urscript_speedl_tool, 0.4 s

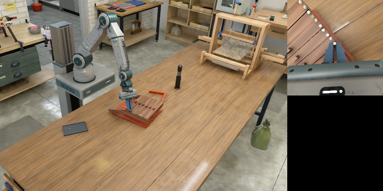R -48 1007 1355, 14 94 -31, -91 0 -41, 6. Base. Camera 1863, 2 55 83, 100 -4 0

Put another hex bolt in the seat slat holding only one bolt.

speedl(in_tool([-0.002, 0.000, 0.006, 0.00, 0.00, 0.00]), a=5)
rq_move(255)
set_base([0.000, 0.000, 0.000])
